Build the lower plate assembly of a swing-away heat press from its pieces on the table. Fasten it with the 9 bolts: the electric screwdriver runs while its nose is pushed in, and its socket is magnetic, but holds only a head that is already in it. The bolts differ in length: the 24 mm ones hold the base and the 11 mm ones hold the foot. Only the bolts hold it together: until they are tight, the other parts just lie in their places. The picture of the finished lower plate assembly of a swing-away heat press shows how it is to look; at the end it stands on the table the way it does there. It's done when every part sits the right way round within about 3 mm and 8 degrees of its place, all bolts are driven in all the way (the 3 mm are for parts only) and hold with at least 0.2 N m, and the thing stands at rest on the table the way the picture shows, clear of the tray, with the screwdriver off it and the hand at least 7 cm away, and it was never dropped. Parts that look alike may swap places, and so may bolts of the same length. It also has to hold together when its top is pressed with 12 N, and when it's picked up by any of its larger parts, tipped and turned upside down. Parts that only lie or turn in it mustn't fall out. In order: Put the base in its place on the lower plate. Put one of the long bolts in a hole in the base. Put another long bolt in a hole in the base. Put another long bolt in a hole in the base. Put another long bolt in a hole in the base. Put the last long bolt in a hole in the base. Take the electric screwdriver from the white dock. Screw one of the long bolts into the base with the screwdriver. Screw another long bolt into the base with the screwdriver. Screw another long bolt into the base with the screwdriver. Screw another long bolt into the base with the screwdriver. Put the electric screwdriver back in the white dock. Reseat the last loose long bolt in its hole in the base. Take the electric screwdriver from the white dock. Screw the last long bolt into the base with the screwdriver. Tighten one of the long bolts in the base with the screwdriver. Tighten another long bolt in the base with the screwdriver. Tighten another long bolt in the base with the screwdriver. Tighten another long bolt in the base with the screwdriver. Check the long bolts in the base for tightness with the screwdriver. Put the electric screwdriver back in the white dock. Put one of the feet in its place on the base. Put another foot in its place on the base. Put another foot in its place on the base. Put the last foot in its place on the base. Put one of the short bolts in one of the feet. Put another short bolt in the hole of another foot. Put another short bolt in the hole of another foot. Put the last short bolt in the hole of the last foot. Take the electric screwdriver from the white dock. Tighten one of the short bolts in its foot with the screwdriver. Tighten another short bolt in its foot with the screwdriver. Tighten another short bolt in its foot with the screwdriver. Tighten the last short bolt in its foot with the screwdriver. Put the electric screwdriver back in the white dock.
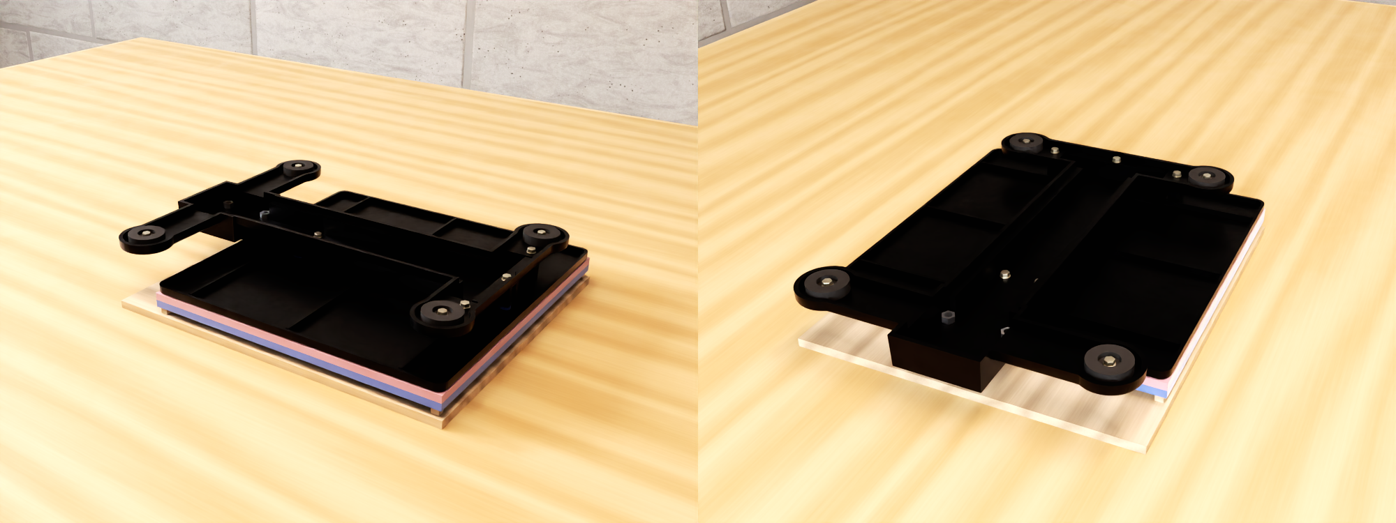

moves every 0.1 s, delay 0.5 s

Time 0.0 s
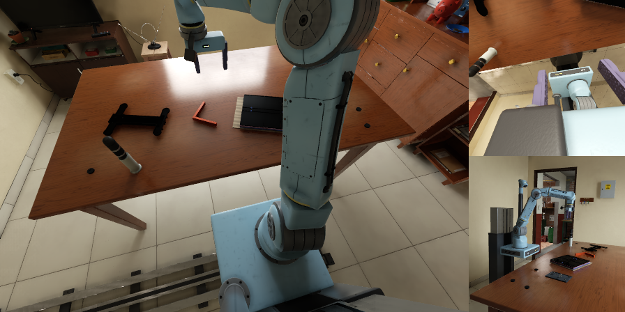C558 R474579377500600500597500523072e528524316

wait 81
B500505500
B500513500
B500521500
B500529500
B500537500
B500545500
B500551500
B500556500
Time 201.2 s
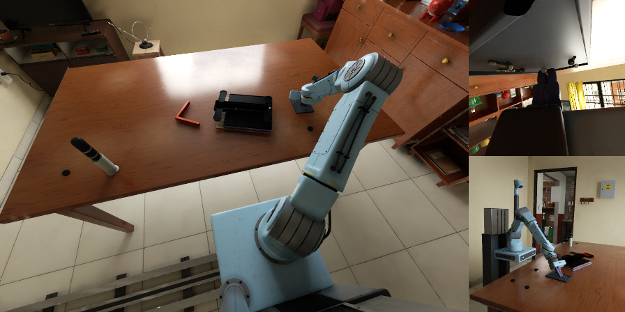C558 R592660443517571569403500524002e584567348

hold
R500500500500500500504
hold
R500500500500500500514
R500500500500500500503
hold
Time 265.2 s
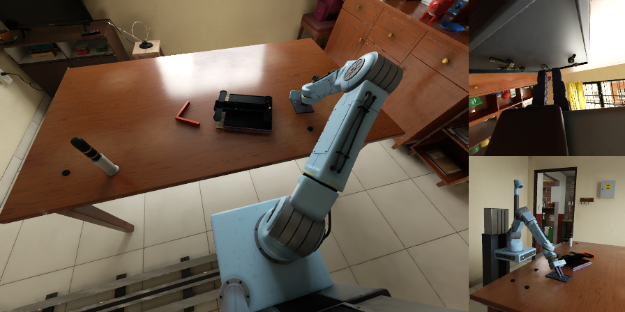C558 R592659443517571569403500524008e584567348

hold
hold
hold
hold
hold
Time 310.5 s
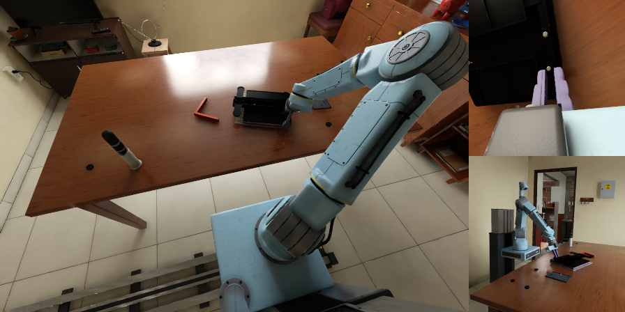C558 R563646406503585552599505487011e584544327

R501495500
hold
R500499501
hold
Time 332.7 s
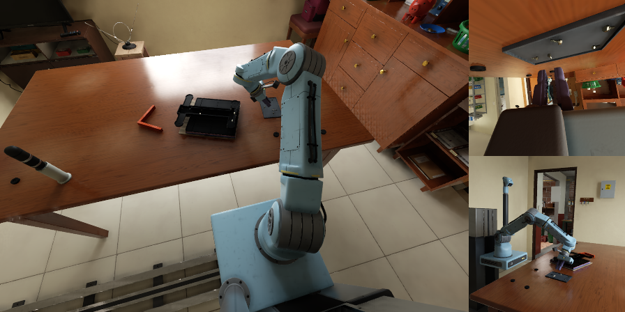C558 R542649420573568496505501600011e535569363

hold
hold
hold
hold
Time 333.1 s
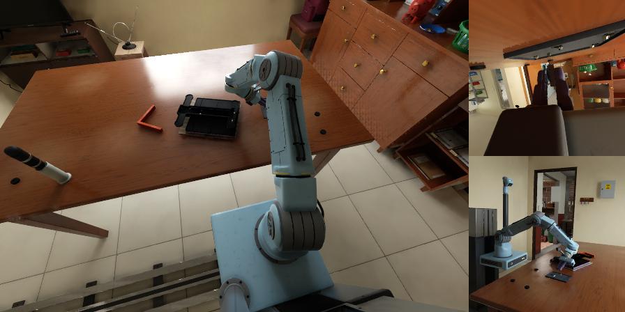C558 R541651420581559496505500600011e531572364

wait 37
R504503500
R509506499500499500500
R514509499
R516510500500499500500
R515510500
R511507500
R507505500
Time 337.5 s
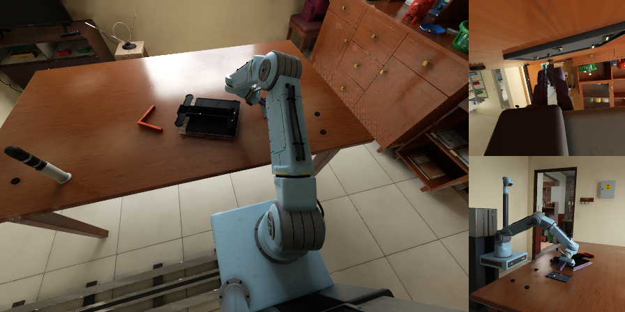C558 R543652420581559496505500600011e532572364

R506504500e507503501
R504504500
R502503500
hold
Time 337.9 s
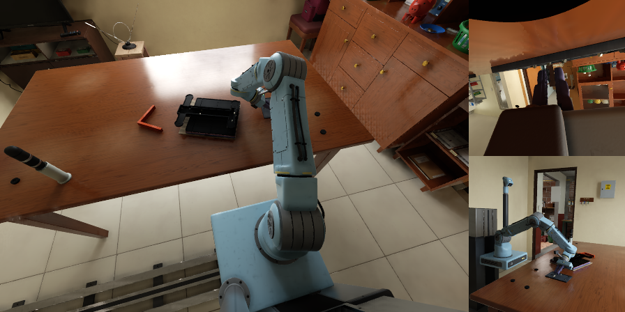C558 R549656420581559497504500600011e535574365

hold
hold
hold
hold
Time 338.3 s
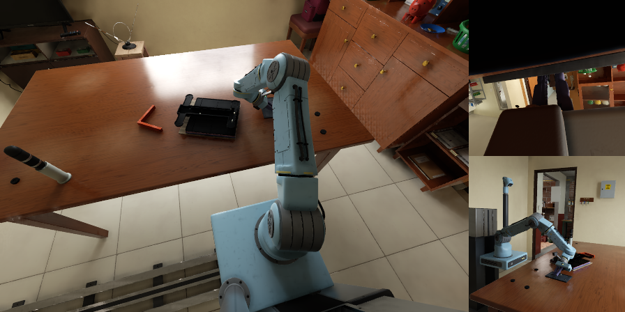C558 R551658420581559497504500600011e537575365

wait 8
R500501500500500500494
R500501500500500500494
R500501500500500500494
hold
hold
hold
hold
hold
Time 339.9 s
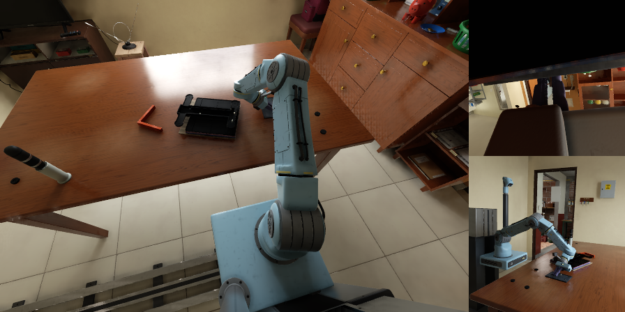C558 R551658420581558497504500600006e537575366

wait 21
R500497500
R500491500
R497484499500505502500
R491479498500512504500
R484481497501520507500
R478487496503527510500
R474492495504531511500e499513506
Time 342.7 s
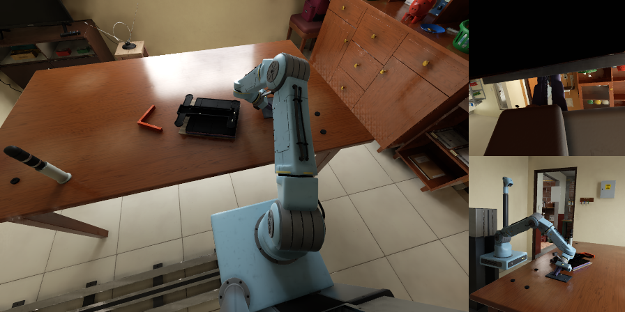C558 R551656420581559497504500600006e537574365

R472494496505533511500
R473494497506533511500
R473494498507533510500
R474493498509532508500
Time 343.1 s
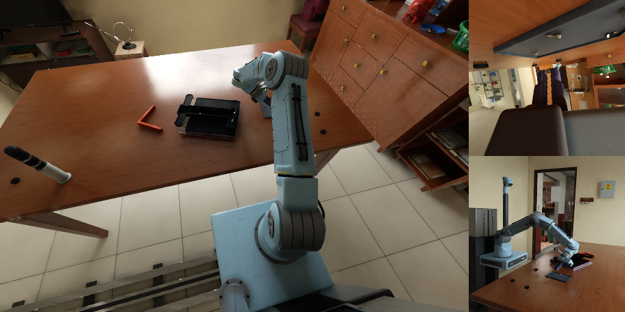C558 R545648419571567477531499595006e535573365

R474493499510532507500
R474492499510533506500
R473492500511533505500e519493496
R473492501512533503500
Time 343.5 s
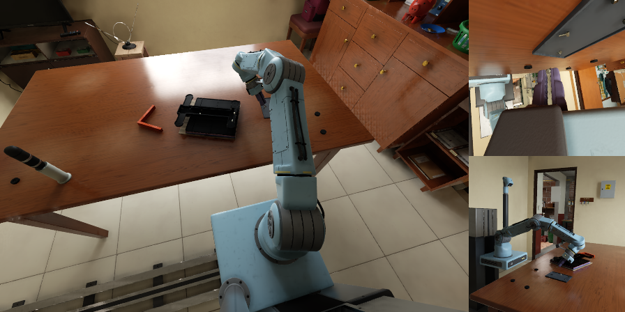C558 R531645417539580455576500565006e536578367

R474492501512533502500
R475492501512532501500
R476492501512532499500
R476492501512533497500
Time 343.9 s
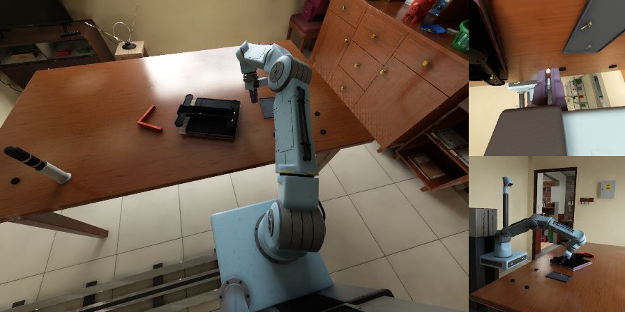C558 R521642417513589455596500528006e541576366

R475492502511532496500e500479490
R480493502509527497500
R487496502506519497500
R492498501504511498500
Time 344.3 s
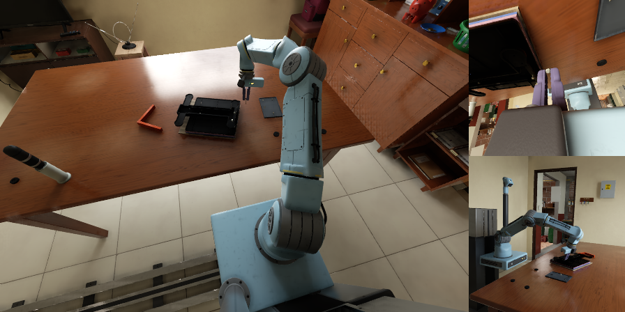C558 R510639417494595470598499480006e547568362

R496499501502505499500
R500499500
hold
R500500500500500500500
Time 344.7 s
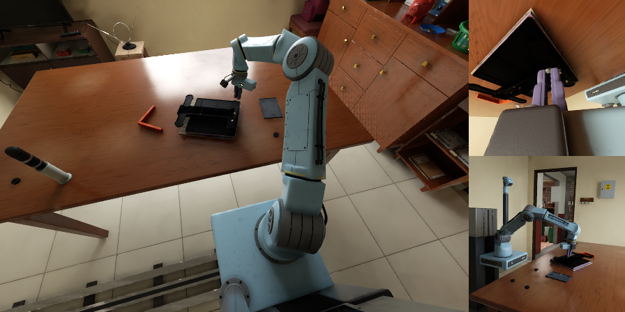C557 R502637418491599486582500443006e545561358

hold
hold
hold
hold
hold
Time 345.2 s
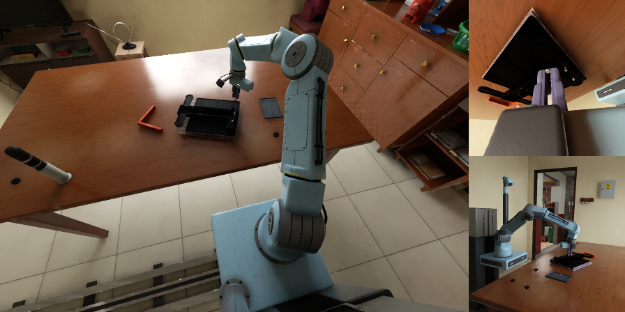C558 R501636418491599488580500440006e545560358

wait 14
R500501499503500498500
R499502499508501495500
R499504498514501492500
R499506497521501488500
R498506495525501485500
R497506495526501485500e467475477
R498507496523501487500
R498508497519501489500
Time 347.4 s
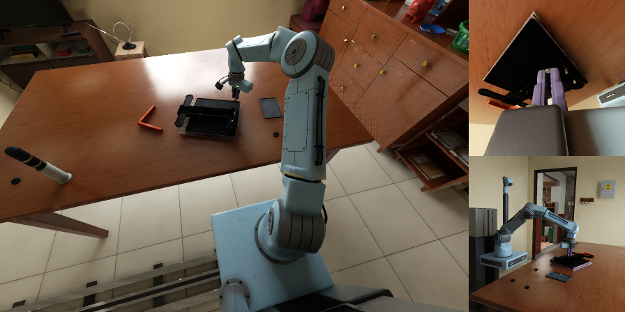C558 R501638418501600504579502439006e543556355

R498507498513501492500
R499506499
R501504500
R500503500
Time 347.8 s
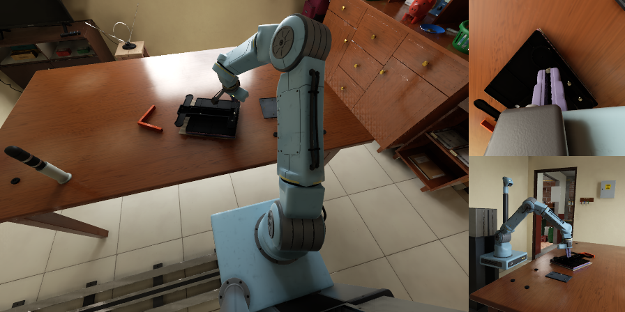C558 R500641416521590538579507439006e530545346

hold
hold
hold
hold
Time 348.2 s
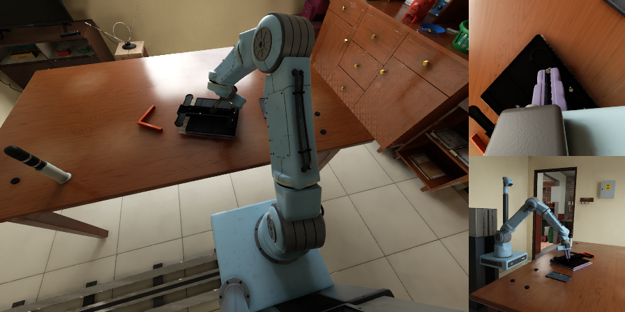C558 R500643416525586545579508439006e523545344

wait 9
R500500500501500500500
hold
hold
hold
R500500499
hold
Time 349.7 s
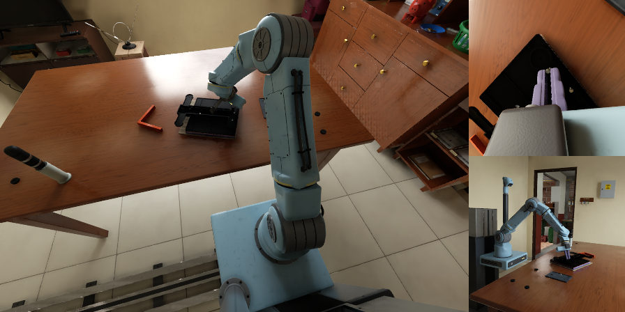C558 R500643416526586545579508439006e523545344

hold
hold
hold
hold
hold
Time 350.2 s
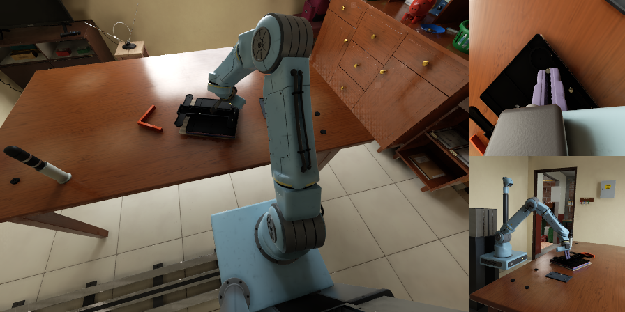C558 R499643415526585545579508439006e523545344

hold
hold
hold
hold
R500502500
R500504500e502505501
R500504500
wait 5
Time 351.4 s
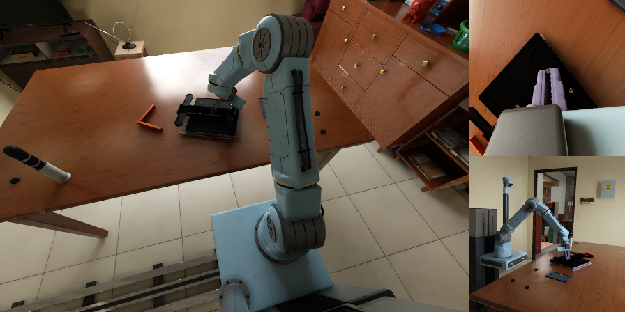C558 R500643415526585545579508439006e523545344

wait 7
R500501500
R500503500
R500504500
hold
hold
hold
hold
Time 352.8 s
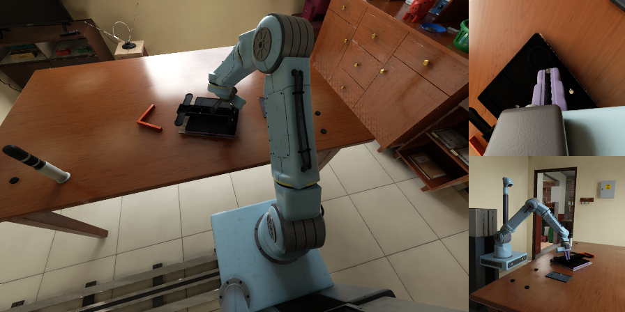C558 R499644415526585545579508439006e523545345

hold
hold
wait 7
R500500500500500500505
hold
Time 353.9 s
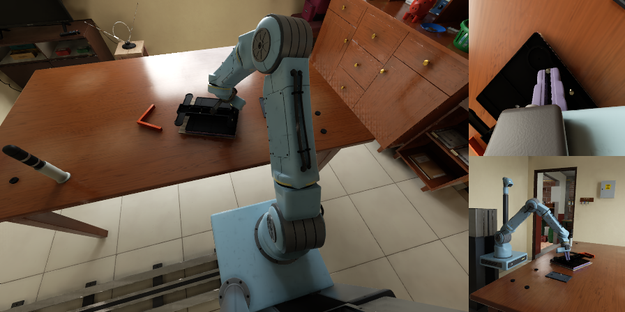C558 R500644415526585545579508439006e523545345

hold
hold
hold
hold
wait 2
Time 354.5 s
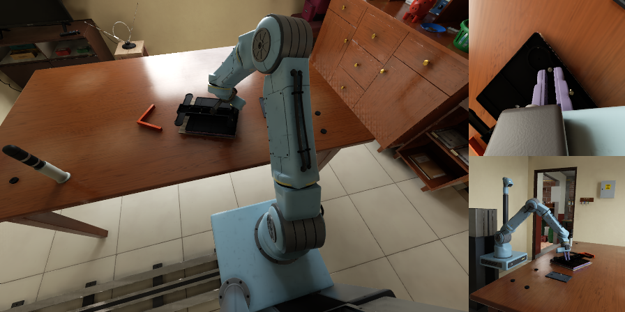C558 R500644415526585545579508439011e523545345

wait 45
R500499500
R499496501
R499493501
R499488500
R500484500
R500486500
R500492501
R500495501
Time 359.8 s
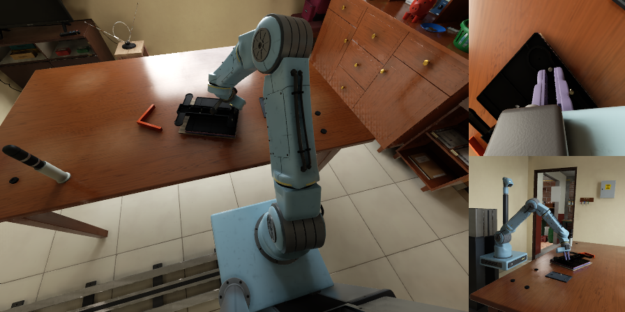C558 R499643416526585545579508440011e523545344

hold
hold
hold
hold
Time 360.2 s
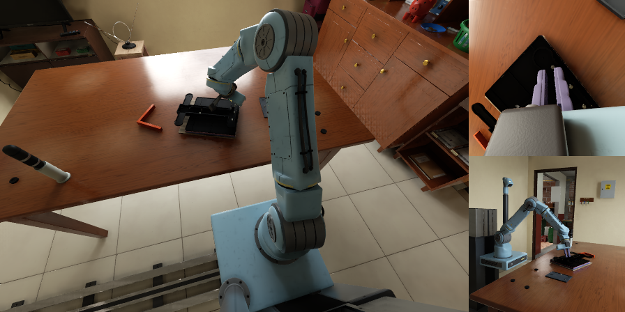C558 R499638416525585545579508440011e524542342

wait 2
B500502500
B500507500
B500516500
B500526500
B500535500
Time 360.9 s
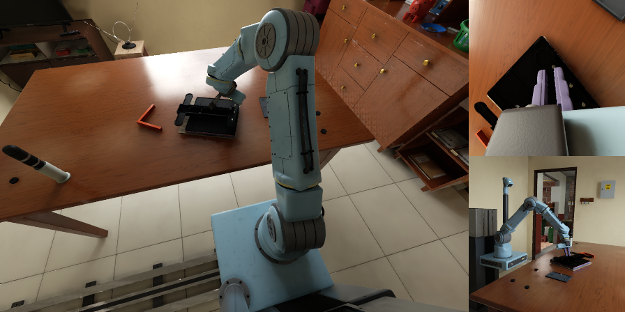C558 R499637416526585545579508439011e524542342

B500543500
B500549500
B501555500
B501560500
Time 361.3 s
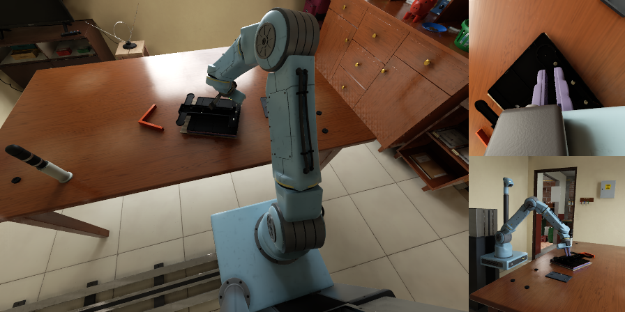C558 R499637416525585545579508440011e524542342

R500500500 B500563500
B500566499
B500568499
B500568500
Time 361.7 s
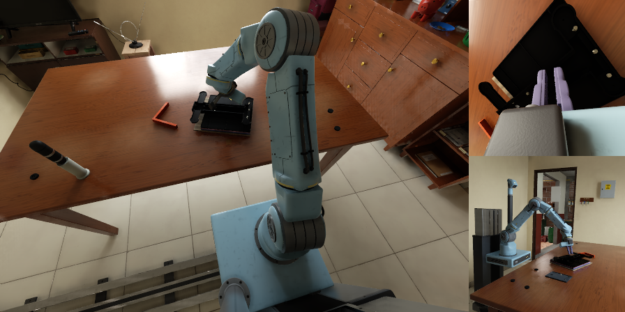C558 R499637416525585545579508440011e521542341

B500567500
B500564500
B500560500
B500555500
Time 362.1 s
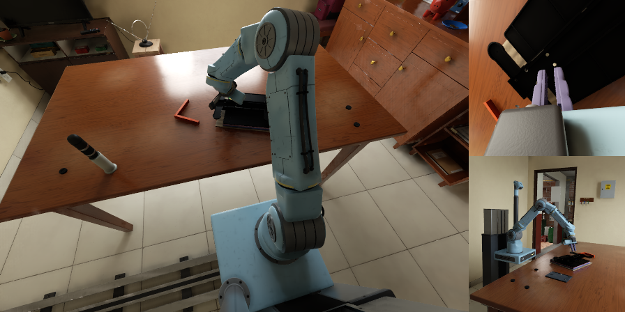C558 R499637416526585545579508439011e524542342

B500550500
B500543500
B500535500
B500526500
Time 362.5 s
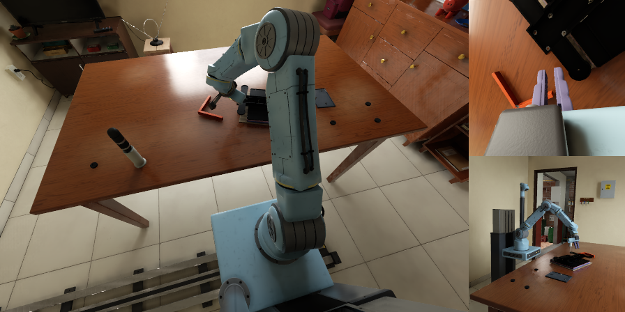C558 R499637416526585545579508439011e521542341

B500517500
B500508500
hold
hold
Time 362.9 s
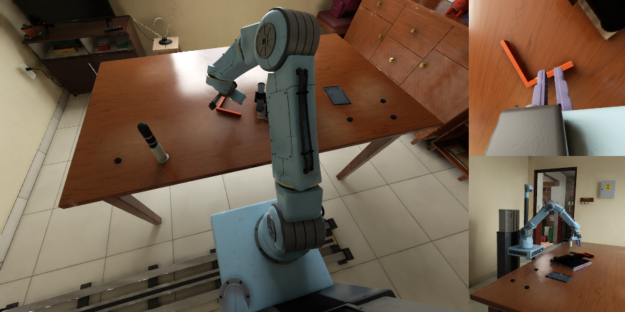C558 R499637416526585545579508439011e523542341

hold
hold
hold
hold
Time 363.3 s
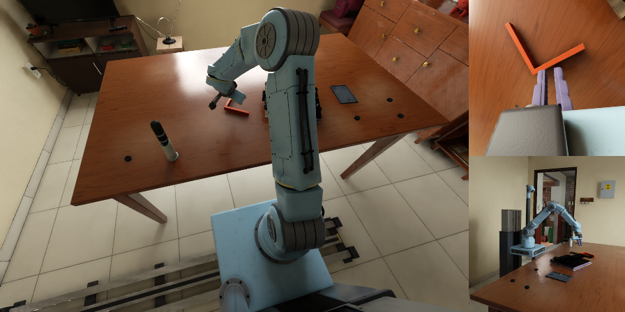C558 R499637416526585545579508439011e524542342

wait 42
R497499497499498500500
R493497493498495501540
R485492485496489502540
R476487477494483502538
R469483470493478502500
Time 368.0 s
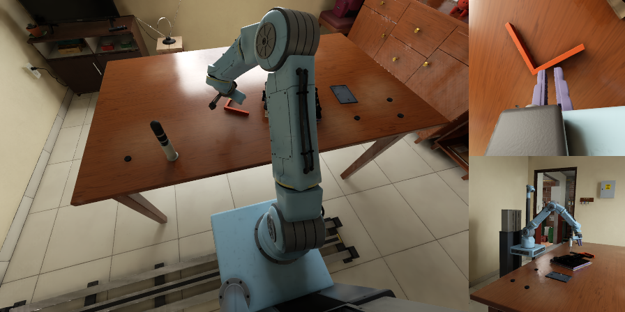C558 R499637416526585545579508439011e524542342

R467483467491475501500
R465482466490474501500
R465482465490474500500e510494493
R464482464490473499500
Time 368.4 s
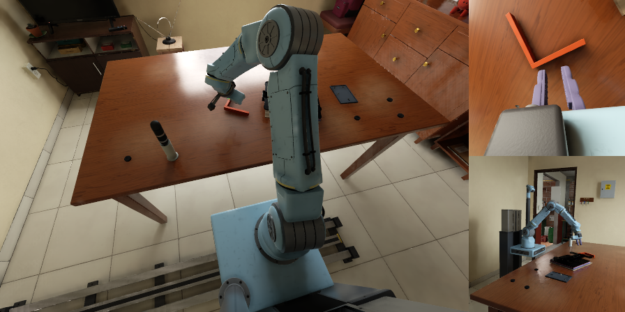C558 R494635411519588544586507449036e526538338

R466482465490474498500
R465481465491476497500
R466481464492478497500
R466482464492480497500e491500500
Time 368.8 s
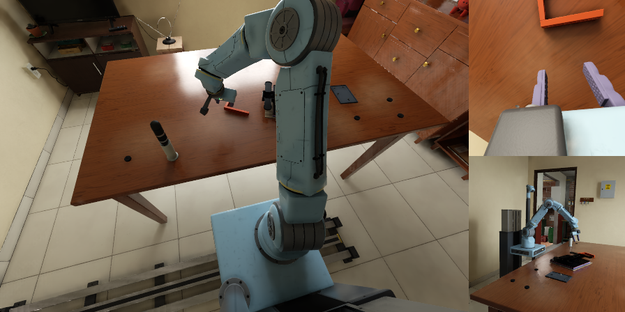C558 R480627397502593536598504482052e530534333

R467482465492483497500
R467482465493486497500
R467481464494488497500
R467481465494490497500
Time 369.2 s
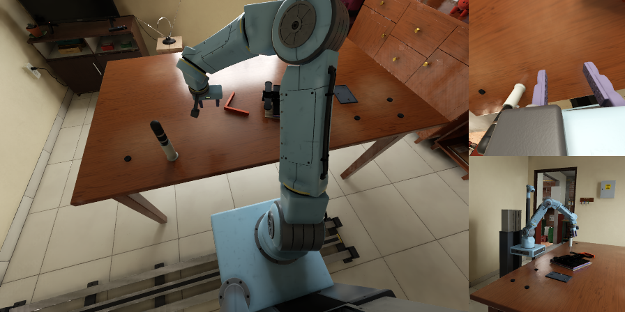C558 R465619382495597522598501519052e529532331

R467482466494492497500e478504499
R469484468495494497500
R472485471495495497500
R480492478497496498500
